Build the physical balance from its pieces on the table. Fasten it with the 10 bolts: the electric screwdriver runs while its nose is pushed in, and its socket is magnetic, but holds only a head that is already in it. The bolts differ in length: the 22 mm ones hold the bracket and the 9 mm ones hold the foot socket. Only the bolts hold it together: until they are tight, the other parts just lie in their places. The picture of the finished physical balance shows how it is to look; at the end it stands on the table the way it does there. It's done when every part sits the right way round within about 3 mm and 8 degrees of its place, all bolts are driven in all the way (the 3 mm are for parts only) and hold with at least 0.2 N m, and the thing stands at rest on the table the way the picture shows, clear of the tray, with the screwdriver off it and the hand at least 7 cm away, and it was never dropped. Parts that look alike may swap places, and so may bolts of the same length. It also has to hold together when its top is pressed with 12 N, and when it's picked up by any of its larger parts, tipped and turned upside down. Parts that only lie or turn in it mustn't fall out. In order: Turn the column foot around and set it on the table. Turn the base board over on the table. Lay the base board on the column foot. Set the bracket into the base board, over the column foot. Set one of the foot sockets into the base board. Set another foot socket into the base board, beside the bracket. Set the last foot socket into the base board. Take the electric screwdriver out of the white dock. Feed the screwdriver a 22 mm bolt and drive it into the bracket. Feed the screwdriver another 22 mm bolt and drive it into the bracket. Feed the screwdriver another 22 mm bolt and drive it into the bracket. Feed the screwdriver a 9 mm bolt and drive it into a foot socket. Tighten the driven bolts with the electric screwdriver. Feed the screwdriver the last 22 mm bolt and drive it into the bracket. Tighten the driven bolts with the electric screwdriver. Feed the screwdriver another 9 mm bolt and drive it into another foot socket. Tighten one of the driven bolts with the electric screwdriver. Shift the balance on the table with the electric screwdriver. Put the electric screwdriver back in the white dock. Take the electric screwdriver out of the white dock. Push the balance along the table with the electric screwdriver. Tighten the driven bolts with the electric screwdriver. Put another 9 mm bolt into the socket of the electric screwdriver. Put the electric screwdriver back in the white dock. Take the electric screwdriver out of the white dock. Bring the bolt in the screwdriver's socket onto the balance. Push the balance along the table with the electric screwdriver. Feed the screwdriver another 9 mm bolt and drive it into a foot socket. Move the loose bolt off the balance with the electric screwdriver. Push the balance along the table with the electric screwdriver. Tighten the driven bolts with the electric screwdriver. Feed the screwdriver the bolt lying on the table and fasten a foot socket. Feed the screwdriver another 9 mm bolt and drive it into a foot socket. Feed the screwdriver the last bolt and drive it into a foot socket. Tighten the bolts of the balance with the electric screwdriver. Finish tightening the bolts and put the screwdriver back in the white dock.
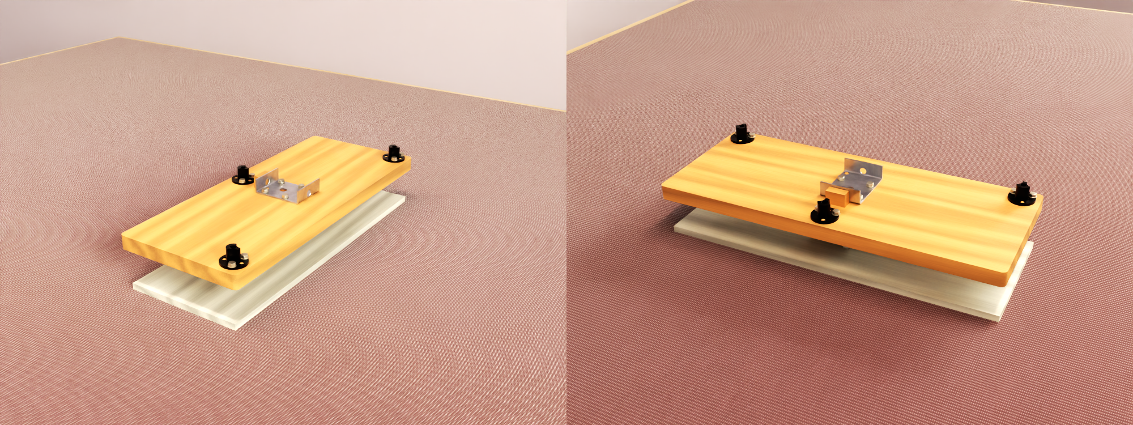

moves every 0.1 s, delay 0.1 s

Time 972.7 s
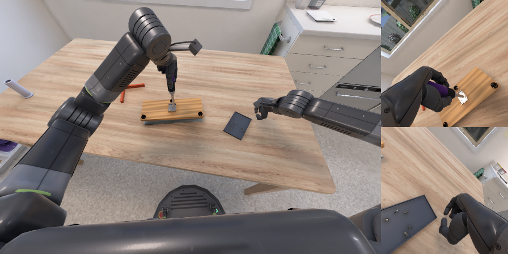C558 R583622350499600500506500600001t517536606i518559608m507544574r490540566l479539560e634554269 L484580359496600496494495400022t514474624i523438625m506435625r490457557l478458551e423571306 E497553

hold
hold
hold
hold
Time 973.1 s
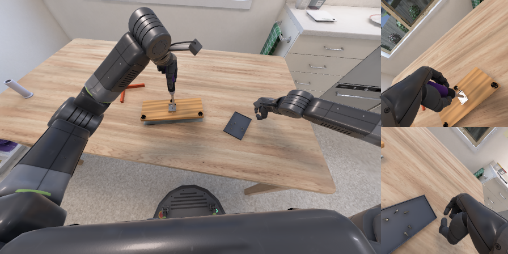C558 R583622350499600500506500600001t517536606i518559608m507544574r490540566l479539560e634554269 L484580359496600496494495400022t514474624i523438625m506435625r490457557l478458551e423571306 E497553

hold
hold
hold
hold
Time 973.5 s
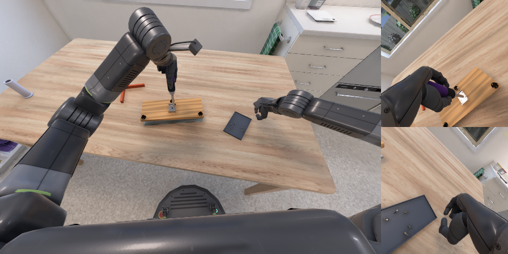C558 R583622350499600500506500600001t517536606i518559608m507544574r490540566l479539560e634554269 L484580359496600496494495400022t514474624i523438625m506435625r490457557l478458551e423571306 E497553

hold
L500499498
L502501497
L502504497
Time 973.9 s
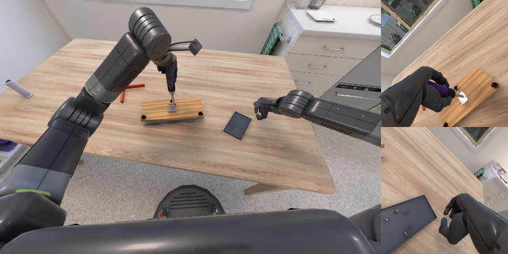C558 R583622350499600500506500600001t517536606i518559608m507544574r490540566l479539560e634554269 L484580359496600496494496400022t514474624i523438625m506435625r490457557l478458551e423571306 E497553

L502507497
L501507498
L500505499t500477492
L499503499
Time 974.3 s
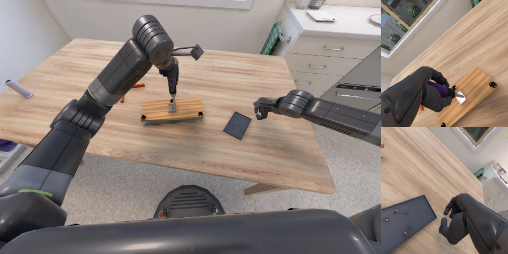C558 R586625346499600500506500600001t517536606i518559608m507544574r490540566l479539560e636558264 L487586354496600496493495400022t514474624i523439625m506435625r490457557l478458551e425577302 E497553

L499502499
hold
hold
hold
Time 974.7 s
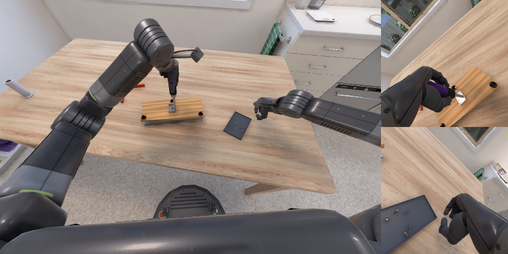C558 R583622350499600500506500600001t517536606i518559608m507544574r490540566l479539560e634554269 L485584358496600496494496400022t514474624i523439625m506435625r490457557l478458551e423574306 E497553

hold
hold
L499501498t501474492i498511496m500513495
L499505498t502470489i498513495m500515494
